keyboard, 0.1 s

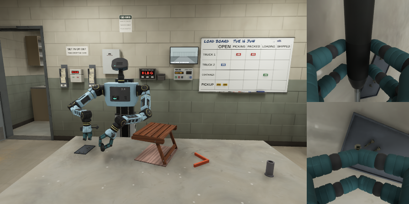R -523 573 1382, 0 100 0, 18 0 -98, 0, tips 19 -4 109, 19 5 108, -19 6 109, -19 -6 109. L -370 552 1249, -57 78 -27, -75 -63 -22, 23, tips 19 20 131, 19 -19 130, -19 -19 130, -19 19 130. Base. Camera 625, 0 18 98, 100 0 0

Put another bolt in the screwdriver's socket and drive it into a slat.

R> r1 w2 e4 L> a12 r1 s1 q1 j3 x15
